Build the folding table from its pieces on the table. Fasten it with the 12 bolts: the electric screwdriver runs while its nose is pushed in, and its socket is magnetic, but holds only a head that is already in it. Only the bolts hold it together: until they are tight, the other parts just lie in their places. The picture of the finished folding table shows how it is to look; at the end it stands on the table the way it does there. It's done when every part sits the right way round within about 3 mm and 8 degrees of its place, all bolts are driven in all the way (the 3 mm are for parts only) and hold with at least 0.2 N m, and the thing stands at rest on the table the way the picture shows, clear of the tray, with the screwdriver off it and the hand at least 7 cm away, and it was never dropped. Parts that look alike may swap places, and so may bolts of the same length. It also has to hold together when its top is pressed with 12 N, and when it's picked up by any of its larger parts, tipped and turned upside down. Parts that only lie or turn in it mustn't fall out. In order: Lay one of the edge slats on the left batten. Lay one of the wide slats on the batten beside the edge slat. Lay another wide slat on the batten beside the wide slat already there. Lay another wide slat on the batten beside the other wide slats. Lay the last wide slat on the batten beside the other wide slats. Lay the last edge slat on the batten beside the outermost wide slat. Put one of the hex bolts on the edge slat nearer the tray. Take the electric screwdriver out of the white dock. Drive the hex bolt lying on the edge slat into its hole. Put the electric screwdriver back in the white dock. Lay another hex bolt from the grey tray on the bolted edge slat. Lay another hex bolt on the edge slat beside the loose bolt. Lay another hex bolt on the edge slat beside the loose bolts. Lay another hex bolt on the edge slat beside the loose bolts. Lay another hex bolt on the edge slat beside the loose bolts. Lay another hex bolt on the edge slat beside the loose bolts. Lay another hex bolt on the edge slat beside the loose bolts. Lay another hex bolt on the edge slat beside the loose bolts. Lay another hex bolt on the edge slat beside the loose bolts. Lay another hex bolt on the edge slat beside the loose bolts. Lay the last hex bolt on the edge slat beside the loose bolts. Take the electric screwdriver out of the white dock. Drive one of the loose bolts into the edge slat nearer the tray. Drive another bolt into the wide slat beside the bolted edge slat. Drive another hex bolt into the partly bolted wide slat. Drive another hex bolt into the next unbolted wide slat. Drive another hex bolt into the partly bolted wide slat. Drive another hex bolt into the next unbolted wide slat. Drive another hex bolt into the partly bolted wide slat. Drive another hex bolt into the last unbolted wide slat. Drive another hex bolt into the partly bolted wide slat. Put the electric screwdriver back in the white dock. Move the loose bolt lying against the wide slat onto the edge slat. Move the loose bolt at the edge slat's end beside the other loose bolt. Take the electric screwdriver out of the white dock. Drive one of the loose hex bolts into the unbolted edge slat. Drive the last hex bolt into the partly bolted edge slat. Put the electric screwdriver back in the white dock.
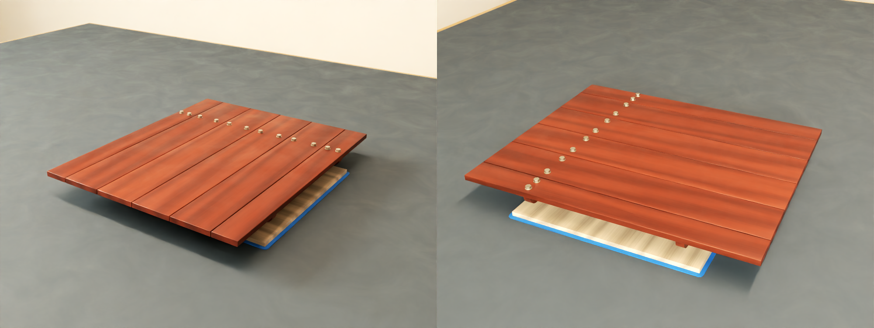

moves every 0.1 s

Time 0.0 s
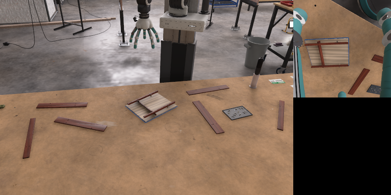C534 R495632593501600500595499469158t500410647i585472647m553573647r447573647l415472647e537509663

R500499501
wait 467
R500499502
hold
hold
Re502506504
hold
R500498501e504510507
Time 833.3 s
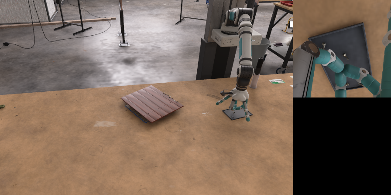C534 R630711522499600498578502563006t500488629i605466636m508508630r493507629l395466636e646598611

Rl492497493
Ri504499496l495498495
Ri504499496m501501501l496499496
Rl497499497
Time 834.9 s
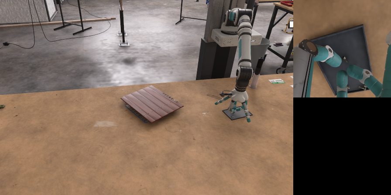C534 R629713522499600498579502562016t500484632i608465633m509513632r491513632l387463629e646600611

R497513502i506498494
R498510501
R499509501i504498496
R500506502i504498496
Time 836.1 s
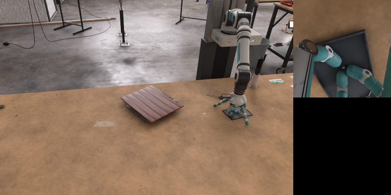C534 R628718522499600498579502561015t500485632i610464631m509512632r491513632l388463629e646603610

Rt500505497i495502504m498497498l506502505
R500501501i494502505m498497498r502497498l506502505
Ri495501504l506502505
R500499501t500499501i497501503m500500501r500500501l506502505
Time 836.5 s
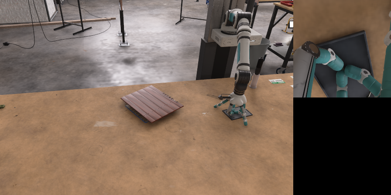C534 R628718523498600499579502561007t500489629i606466636m507509630r493509630l394465635e646604610

Rt500499501i498500501l506502505
Ri499500501l505502503
Rt500501500m499500500r501500500l502501502
Rm499499499r501499499l503501502
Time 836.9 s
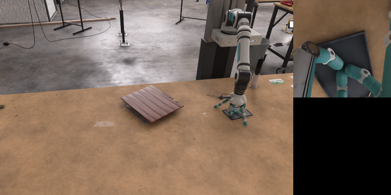C534 R628718522498600498579503561008t500489630i605466636m508510631r493510631l396466637e646603610

Ri498500501l505502503
R501500501t500497502i507497493m501502502r499502502l492497493
R501502502t500497503i508497493m501502503r499502503l489496491
R501502502500501499500i509497492m501502503r499502503l487496488
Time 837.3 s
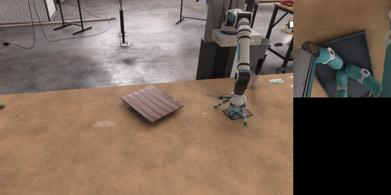C534 R628718522498600498579503561009t500487632i607465634m508510631r493510631l393465634e646603610

Ri506498494l495499495
Ri503499497r499502502l496499496
Rl497499498
Rt500503500m498499501r502498501
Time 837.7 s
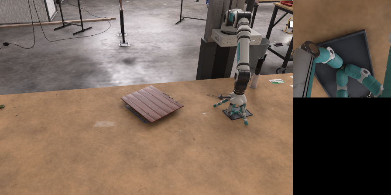C534 R628718522499600498580502560009t500487632i611464631m508510632r493510632l389464631e645603610

Rt500504501m497497501r502497501
Rt500504501m499499501r501499501
Rt500505500m500502500r499502500
Rt500501499i501500499m498500499r502499499l501500501
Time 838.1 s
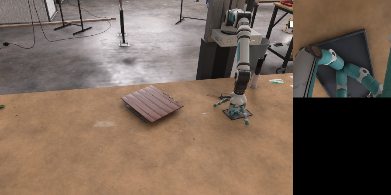C534 R628718522499600498580502560004t500492633i611464630m507508632r493508632l387463629e646603610

R500503502t500501498i499501501m497498498r503497498l504501504
Ri497501503l505502505
Ri497501503r503499499l506502505
Ri497501502
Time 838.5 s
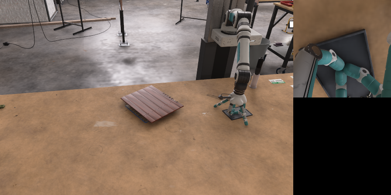C534 R629718522499600498580502560002t500491631i608465634m507507631r493506631l392465634e646603610

Rm497500500l503501503
Ri498501502l505502503
Ri495502504
R500499502l503501502
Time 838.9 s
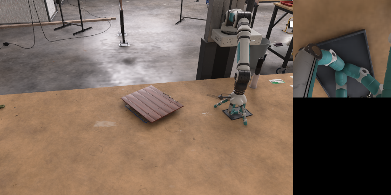C534 R628718522499600498580502560002t500492631i607466635m507507631r493506631l398467637e646603610

R500496502i498501502r504501500l503501502
R501491501i497501502m497500499r504501499
R501485500t500501499i498500501m498499498r502499498
R500482500i499500500
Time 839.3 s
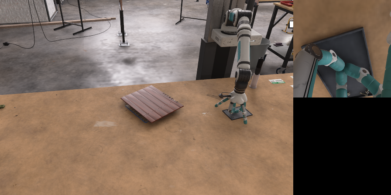C534 R629715523499600498580502560002t500492631i603467638m507508632r493507632l400468639e646601611

R500483501i498500501
R500488501i497501502
hold
R500498501
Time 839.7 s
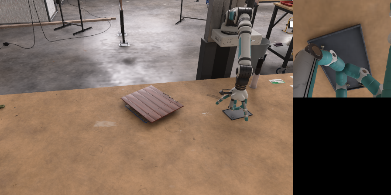C534 R629711522499600498580502560002t500492631i600467639m507507632r493507631l400468639e646598612

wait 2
Rr503500499
hold
R500497501
R500489501
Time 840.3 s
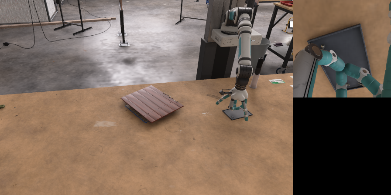C534 R629710522499600498580502560002t500492631i600467639m507508632r493507632l400468639e646597612

R496480502500503500500
R485475507500512500500
R472478513499523500500
R461487519499532500500
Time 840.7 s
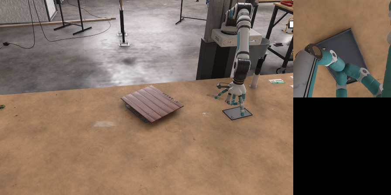C534 R623702525499600497589502545002t500492631i600467639m507508632r493507632l400468639e643591615

R455496522498538500500
R453500524498541500500
R453499525498542500500m497499499
R453499524498541500500
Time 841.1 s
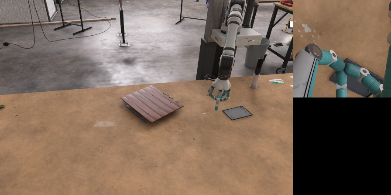C534 R603701534497600496599502488002t500492631i600467639m507508632r493507632l400468639e635586620

R453499523498541500500
R453499523498541500500
R453498522497541500500
R453499522497541499500
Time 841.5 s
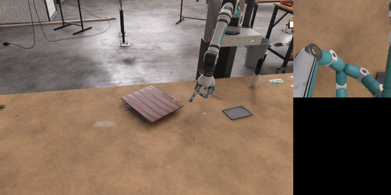C534 R582701544495600495575500433002t500492631i600467639m507508632r493507632l400468639e625584624

R453499522497541499500
R452500523497541500500
R453499524496541500500
R454499525496541499500
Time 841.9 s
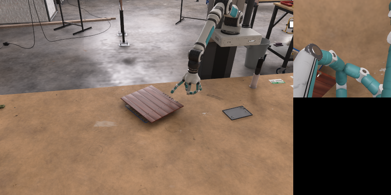C534 R562701553493600493523495403002t500492631i600467639m507508632r493507632l400468639e616586629

R454498524496541499500
R453498523496541499500
R453498522496541499500
R454498523496541499500
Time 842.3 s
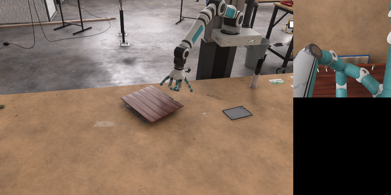C534 R541701562492599492463490408002t500492631i600467639m507508632r493507632l400468639e607590634

R457499522494539500500
R464504519490532504500
R474510514488523509500
R488513508488512512500
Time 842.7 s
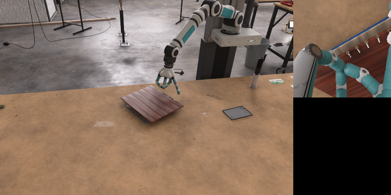C534 R525703570482597486426477437002t500492631i600467639m507508632r493507632l400468639e601591639

R499513503489503512500
R502510501492500510500
R502506501495500507500r502499499
hold
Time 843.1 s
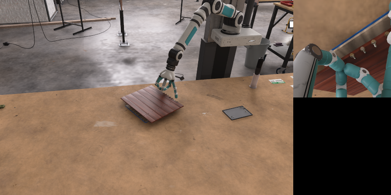C534 R524708570469592475428460444002t500492631i600467639m507508632r493507632l400468639e603587640

hold
R501499501
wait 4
R501500501
R501502501
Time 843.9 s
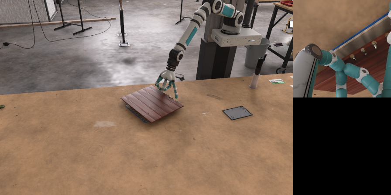C534 R524708570468591475428459444002t500492631i600467639m507507632r493507632l400468639e603587640

R502505501
R501506500499499500500
R500505500
R498502500
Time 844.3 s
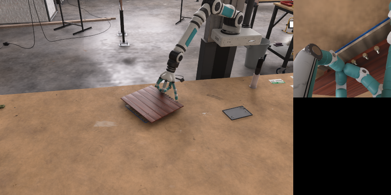C534 R524710570468591474429459443002t500492631i600467639m507507632r493506632l400468639e602588640

R498501499
R497501499
R498501499m498501500r503501500
Rt500502499r503502501
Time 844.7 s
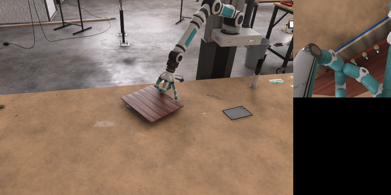C534 R524710569468591474429459443001t500492631i600467639m507506630r493505630l400468639e602589640

hold
hold
Rr502503501
hold
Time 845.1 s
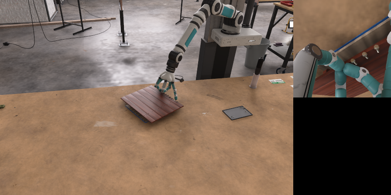C534 R524710569468591474429459443001t500492631i600467639m507506630r494505630l400468639e602589640

Ri499500501l501500501
Ri497501502m498502502l503501502
Rt500501499i499501501m499501501r501501501l501500501
R498501499t500500499i501500499m499500500r501500500l499500499
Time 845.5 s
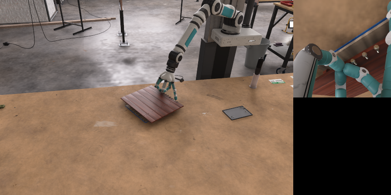C534 R524710569468591474429459443001t500492631i598468641m507506630r493505630l402468640e602589640

Rt500499500m500501500r500501500
R498501499m501502500r499502500
Rm501502501
Rt500499500
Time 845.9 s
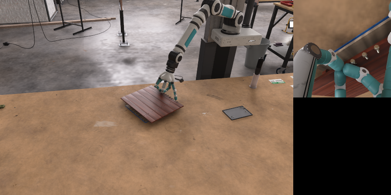C534 R523711569468591474429459443001t500491630i600468639m507505628r493504628l400468639e601590639

Rt500496500m503505502r497505502
R500499501t500492502i505498496m505510504r495510504l495498496
R500498501t500491502i509497494m505512505r495512505l492497494
R501495501t500495502i509497493m504511505r496512506l492497494
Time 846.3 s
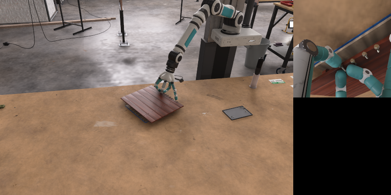C534 R523711569468591474429459443016t500483632i605466636m511513631r490512631l396466636e601589639

R501491501t500499501i507498494r497508504l494498496
R499487501t500501500m499500500r500502501l495498497
R497487502i506498494m498497499r501497499l496499497
R495487502m498496499r502496499
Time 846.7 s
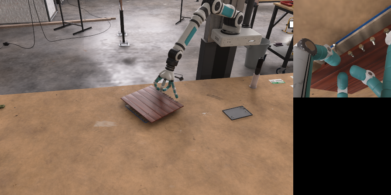C534 R522707569468591474429459443023t500482633i608465633m511517633r488517634l388464630e602587640

R496488502l499500499
R498493501i504499496
Ri504499496
Rl498499498
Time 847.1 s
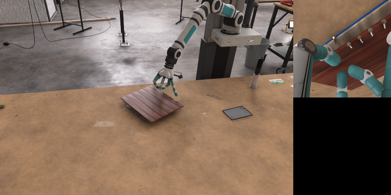C534 R521704569468591474429459443019t500482632i610465632m510514632r490515633l389464631e602586641

hold
hold
Rl499500499
hold
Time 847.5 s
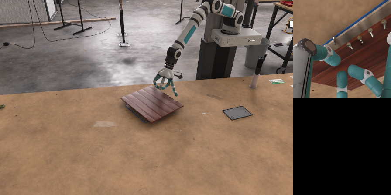C534 R521704569468591474429459443019t500482632i610465632m510514632r490515633l387464629e602586641

hold
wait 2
Rl498499498
hold
hold
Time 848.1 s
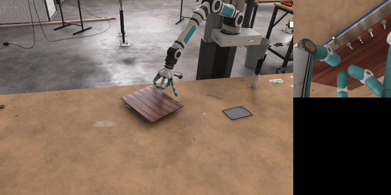C534 R521704569468591474429459443019t500482632i610465632m510514632r490515633l387463629e602586641

Rl500500499
hold
Rl499500499
Rl498499498
hold
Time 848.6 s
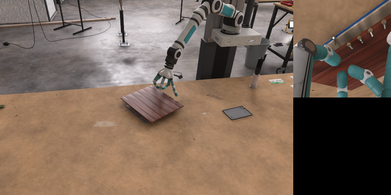C534 R521704569468591474429459443019t500482632i610465632m510514632r490515633l389464631e602586641

Rl497499497
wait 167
R501497501
R501490501
R501482501
R501474500
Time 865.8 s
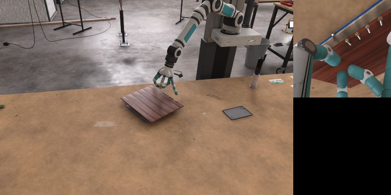C534 R521701569468591474429459443019t500482632i610465632m510514632r490515633l389464631e603584642

R501470500
R501473501
R501480501
R501489501
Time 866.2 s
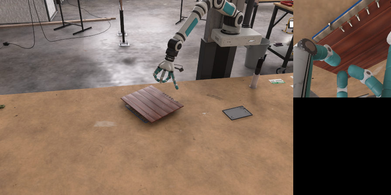C534 R521690569468591474429459443019t500482632i610465632m510514632r490515633l389464631e605578644

hold
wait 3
Rt500501501r500500499
Rt500505504i480506510m502502498r499501495l521507511
Rt500511511i443518508m502502487r497504486l558519509
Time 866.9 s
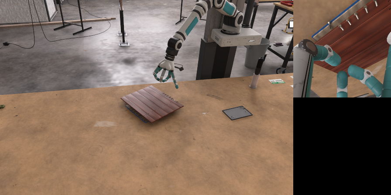C534 R521690569468591474429459443018t500484634i606466635m511514632r490514631l393465635e605578644

Rt500514512i424524483m503505480r495506480l576525484
Rt500511508i443518468m503505480r497504482l557518469
Rt500507502i472509472m504506490r497505491l528509472
Rt500504500m503504495r498503496
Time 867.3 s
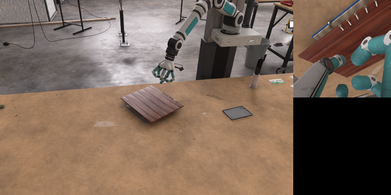C534 R521690569468591474429459443017t500498647i529490615m514519609r486519610l470490616e605578644

Ri497501495m502503499l504501495
Ri498501495r499501499l502501495
hold
R501499501
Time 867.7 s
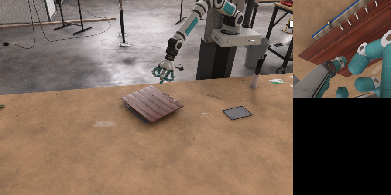C534 R521690569468591474429459443020t500500647i526492608m516522608r484522608l474492609e605578644

R506504503501500499500
R513511505502500497500
R522521506504500496500
R525530507505500495500
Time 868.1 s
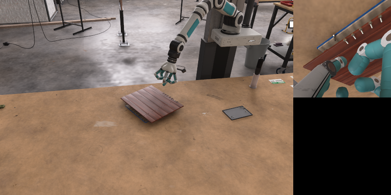C534 R528697571472593478427464441020t500500646i525492608m516522609r484522608l474492608e606579643

R516537504503500496500
R502538499501500497500
R492530493
R488518491500500501500
